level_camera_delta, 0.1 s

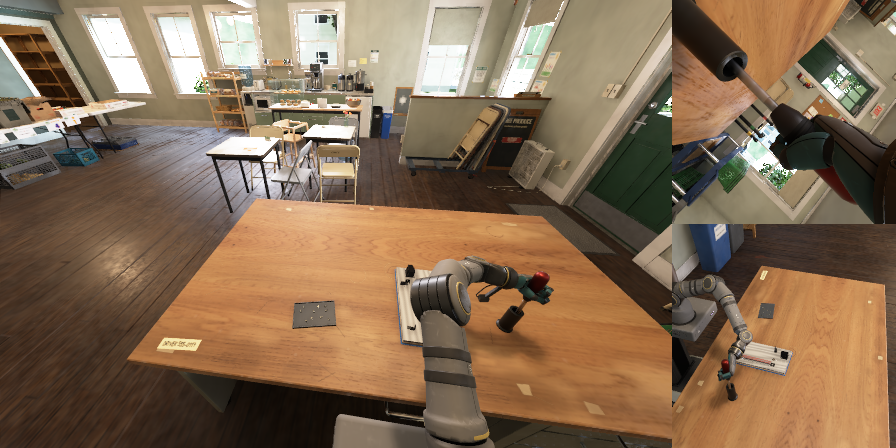R 598 535 365, 61 12 -78, 78 7 62, 0, tips 29 53 87, 17 31 64, 5 30 63. Base. Camera 733, 0 60 80, 100 0 0

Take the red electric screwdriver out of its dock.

R497454498500500500500t499510494i500506480m500508480 B500500500
